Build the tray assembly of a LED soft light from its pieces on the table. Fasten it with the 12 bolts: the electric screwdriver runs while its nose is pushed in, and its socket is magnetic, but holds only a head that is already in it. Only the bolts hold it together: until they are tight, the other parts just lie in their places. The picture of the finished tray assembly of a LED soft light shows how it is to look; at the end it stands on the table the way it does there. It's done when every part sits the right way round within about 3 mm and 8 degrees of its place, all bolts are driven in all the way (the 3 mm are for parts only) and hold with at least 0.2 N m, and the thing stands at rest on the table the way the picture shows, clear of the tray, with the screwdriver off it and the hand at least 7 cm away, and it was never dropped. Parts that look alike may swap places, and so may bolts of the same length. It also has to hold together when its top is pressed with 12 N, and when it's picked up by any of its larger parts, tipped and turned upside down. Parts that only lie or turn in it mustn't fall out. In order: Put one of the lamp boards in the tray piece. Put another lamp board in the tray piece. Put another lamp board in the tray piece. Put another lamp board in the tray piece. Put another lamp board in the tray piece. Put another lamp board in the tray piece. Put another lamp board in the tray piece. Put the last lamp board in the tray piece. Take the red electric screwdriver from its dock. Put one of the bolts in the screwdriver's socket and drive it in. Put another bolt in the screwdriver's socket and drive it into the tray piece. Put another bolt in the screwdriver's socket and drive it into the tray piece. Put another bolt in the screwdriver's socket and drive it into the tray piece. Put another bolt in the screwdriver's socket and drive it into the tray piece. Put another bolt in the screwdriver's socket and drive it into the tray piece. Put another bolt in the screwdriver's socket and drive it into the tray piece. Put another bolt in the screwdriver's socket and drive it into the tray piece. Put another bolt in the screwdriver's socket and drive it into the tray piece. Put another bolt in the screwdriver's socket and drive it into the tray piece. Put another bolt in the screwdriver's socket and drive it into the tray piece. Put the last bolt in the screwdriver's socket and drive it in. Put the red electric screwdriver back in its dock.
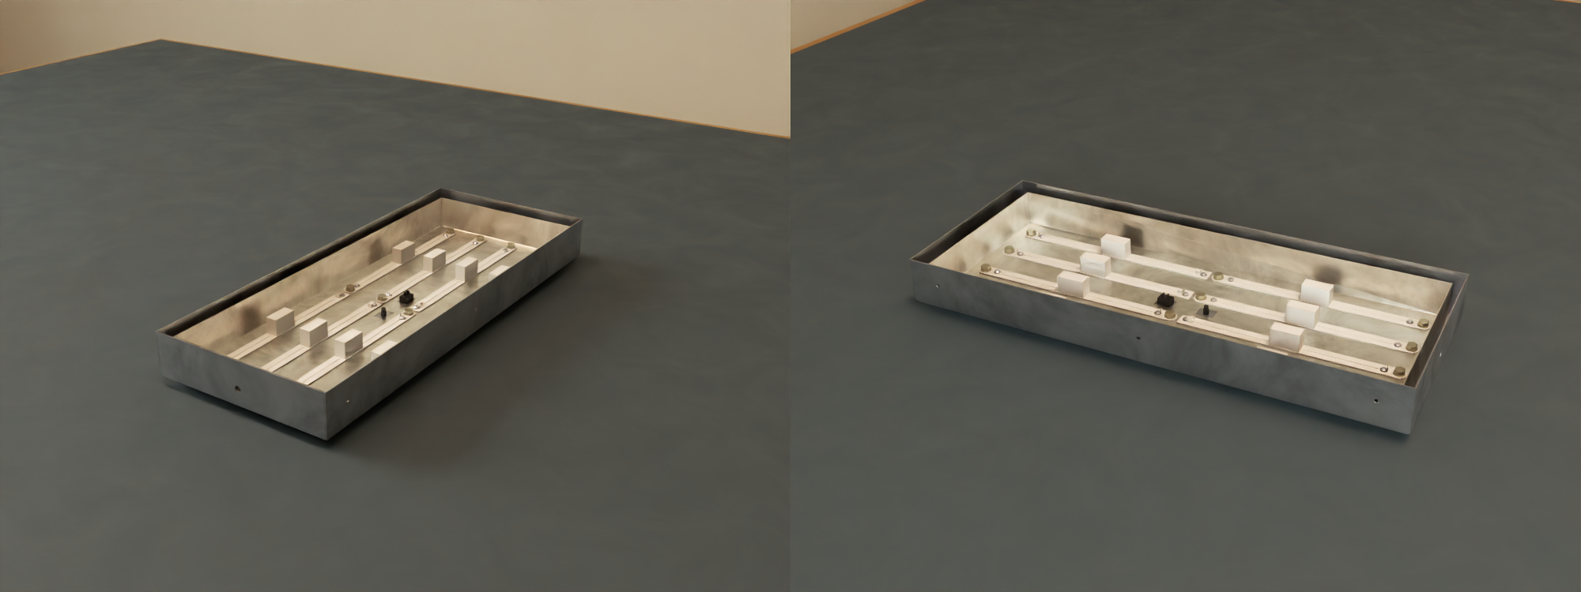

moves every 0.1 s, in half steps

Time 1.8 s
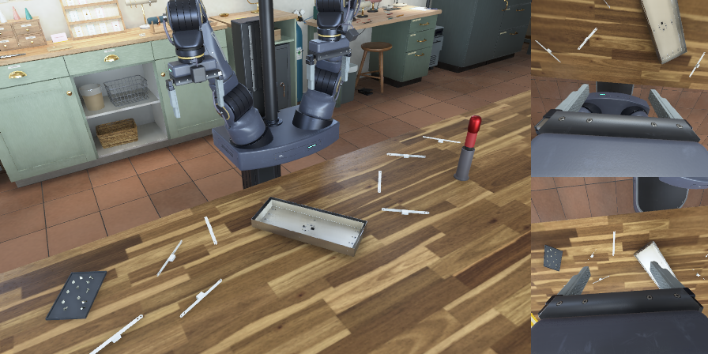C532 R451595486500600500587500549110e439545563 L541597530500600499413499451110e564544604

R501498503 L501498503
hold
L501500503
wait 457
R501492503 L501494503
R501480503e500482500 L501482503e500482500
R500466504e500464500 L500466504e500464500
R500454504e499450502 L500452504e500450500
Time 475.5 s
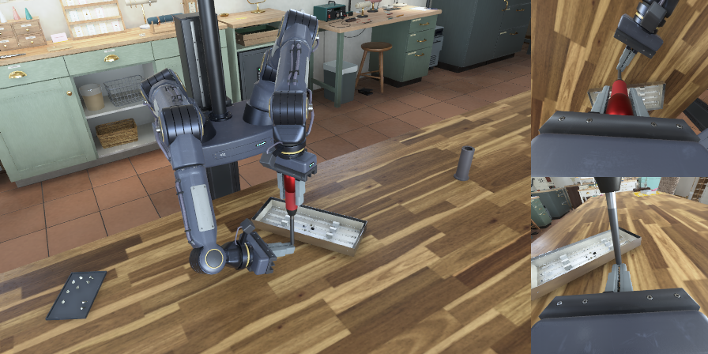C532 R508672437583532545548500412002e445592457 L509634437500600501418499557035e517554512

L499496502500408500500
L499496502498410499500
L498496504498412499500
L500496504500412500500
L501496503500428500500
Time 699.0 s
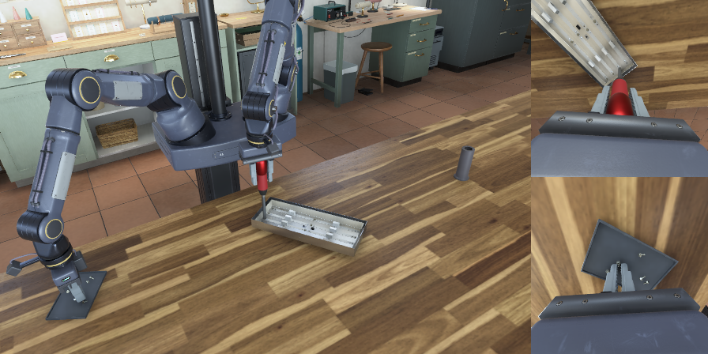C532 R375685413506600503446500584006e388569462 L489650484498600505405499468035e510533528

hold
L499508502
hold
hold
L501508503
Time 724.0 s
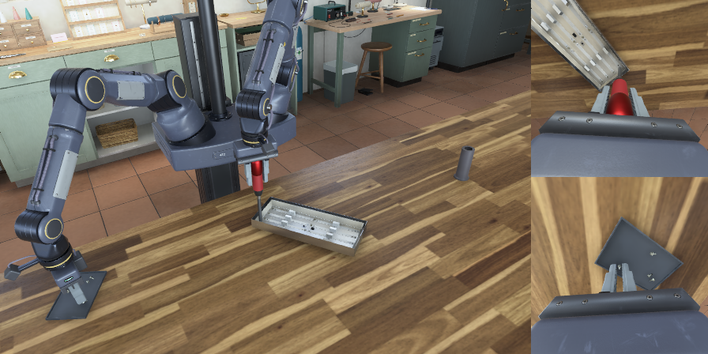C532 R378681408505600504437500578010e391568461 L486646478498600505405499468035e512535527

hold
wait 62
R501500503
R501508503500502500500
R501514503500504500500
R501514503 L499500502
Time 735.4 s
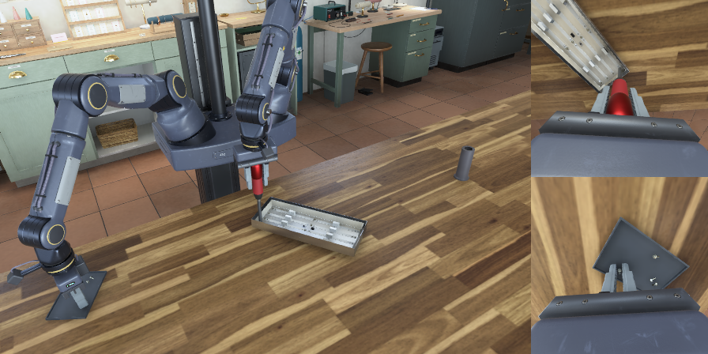C532 R378685408505600504439500579007e392571460 L486649477498600505405500468035e511537525

hold
hold
hold
hold
hold
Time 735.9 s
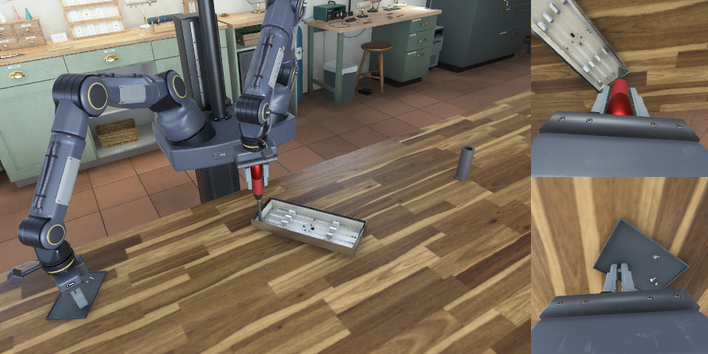C532 R378685408505600504439500579006e392571460 L486649477498600505405500468035e511537525

hold
L501506503
hold
hold
L501506503
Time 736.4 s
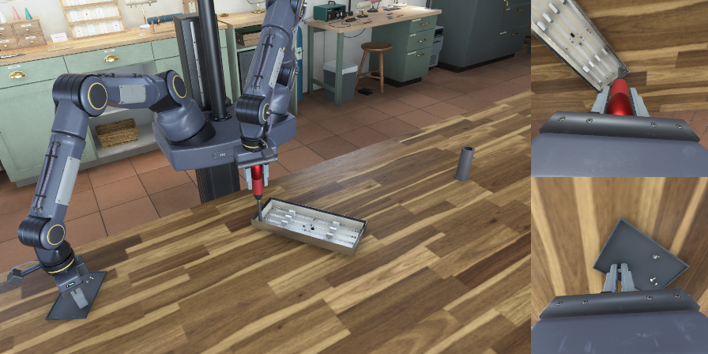C532 R378685408505600504439500579006e392571460 L486649477498600505405500468035e511537525

hold
hold
L501506503
L501508503
hold
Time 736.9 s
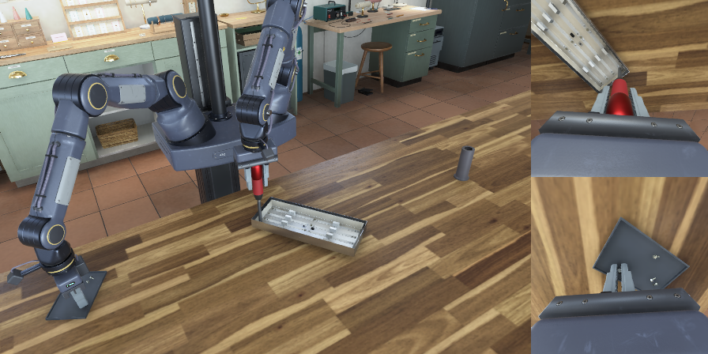C532 R378685408505600504439500579006e392571460 L486650477498600505405500468035e511537525

hold
hold
L500508504
hold
hold
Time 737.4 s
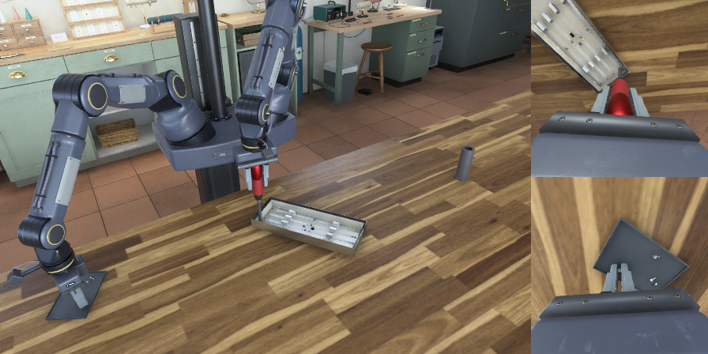C532 R378685408505600504439500579006e392571460 L486650477498600505405500468035e511537525

L501506503
hold
hold
hold
hold
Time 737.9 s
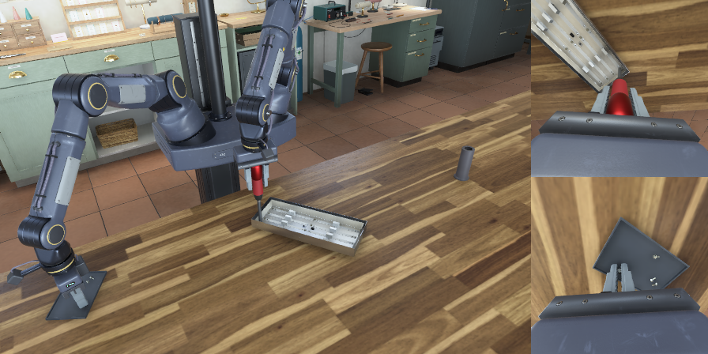C532 R378685408505600504439500579006e392571460 L486650477498600505405500468035e511537525

hold
L501506503
hold
hold
hold
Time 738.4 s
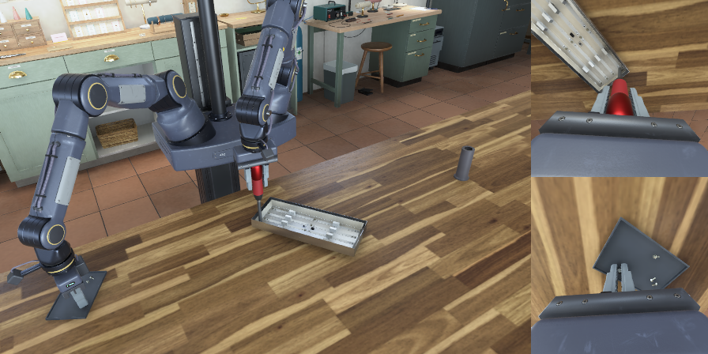C532 R378685408505600504439500579006e392571460 L486650477498600505405500468035e511537525

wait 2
L500508504
hold
L501504503
L503498503
L503494503
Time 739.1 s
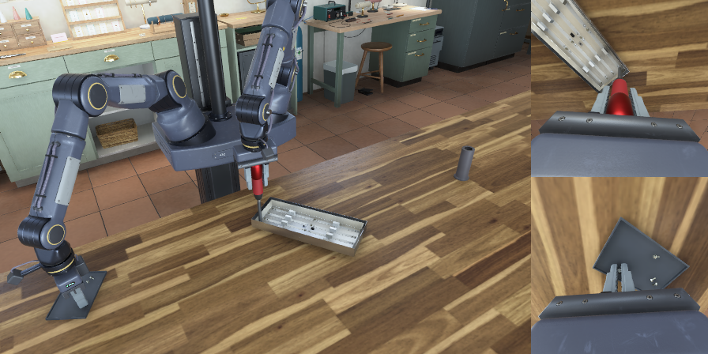C532 R378685408505600504439500579006e392571460 L486649477498600505405500468035e511537525

hold
hold
hold
hold
hold
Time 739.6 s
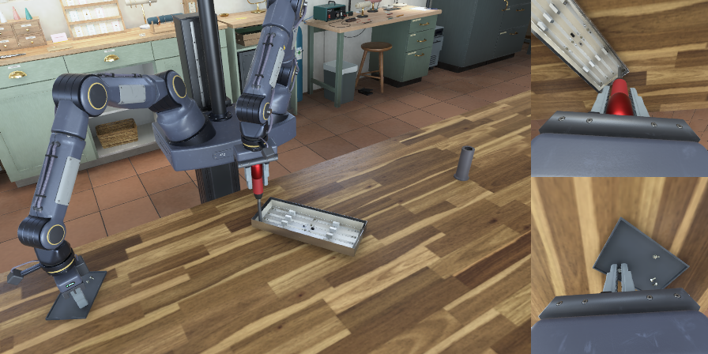C532 R378685408505600504439500579006e392571460 L486649477498600505405499468035e511536525

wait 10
R501496503
R499486502
R494480500
R481482499
R477494499
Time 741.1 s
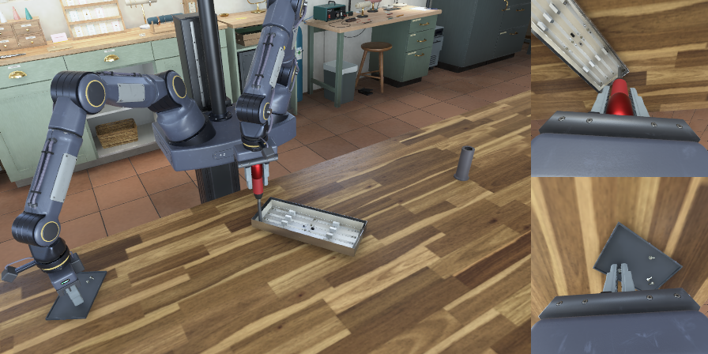C532 R375682408505600504439500579006e391570461 L486649477498600505405499468035e511536525

R485508500
R495514502
R499510502
R501506503499500502514
R501502503499500502504
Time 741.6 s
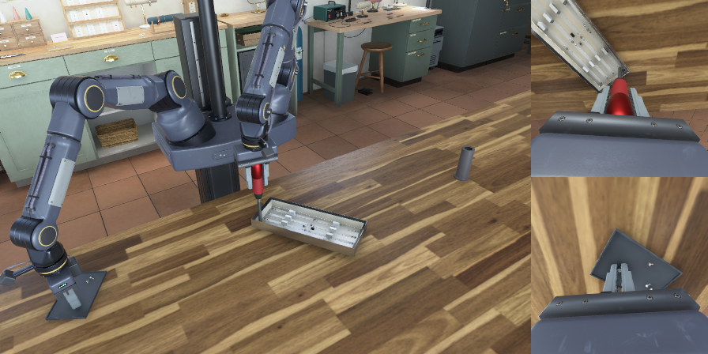C532 R374685407505600504439500579006e390572460 L486649477498600505405499468035e511536525

hold
hold
hold
hold
hold
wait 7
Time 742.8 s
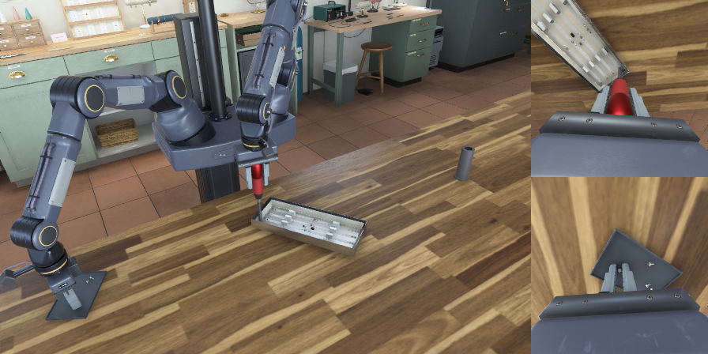C532 R374685407504600504438500579010e390572460 L486649477498600505405499468035e511536525

R500494504500500500503
R502482505
R509474506
R517478511
R518488514500500500503
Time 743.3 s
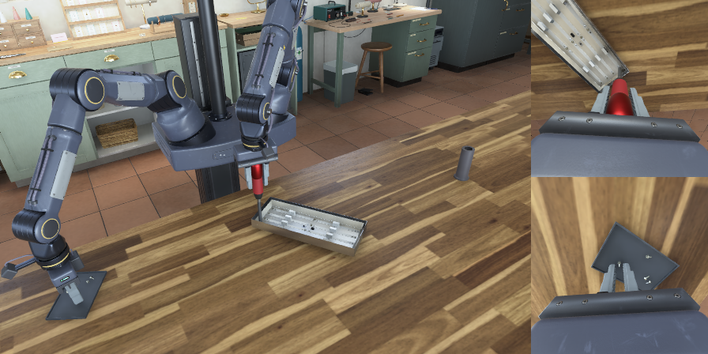C532 R376681409505600504438500579013e391568462 L486649477498600505405499468035e511536525

R511496511500500500495
hold
hold
hold
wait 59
R502500501
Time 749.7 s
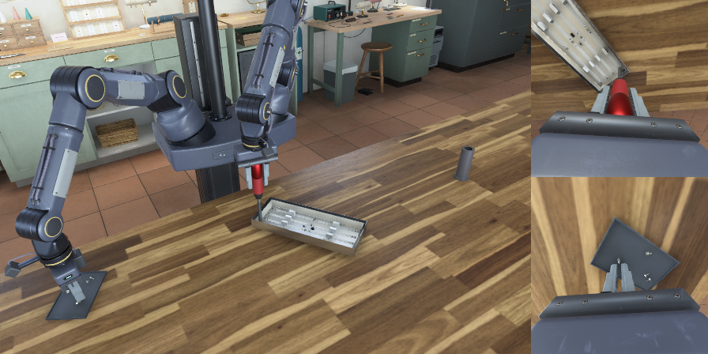C532 R377681410505600504438500579007e391567462 L486649477498600505405499468035e511536525

R502510501
R502516501500502500500
R502514501
R501510503
R500506504
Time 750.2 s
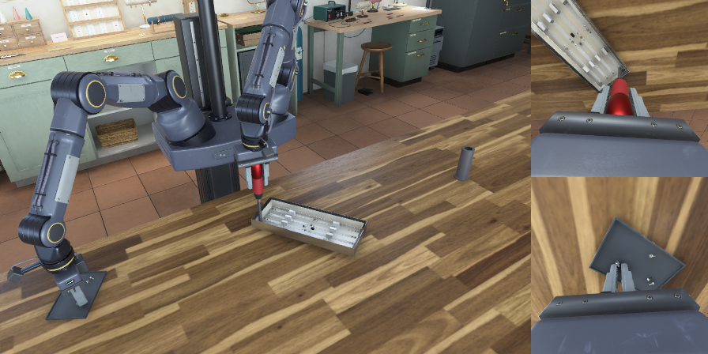C532 R377685409505600504439500579007e391570461 L486649477498600505405499468035e511536525

R498502504
hold
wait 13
R498500504500500500493
hold
hold
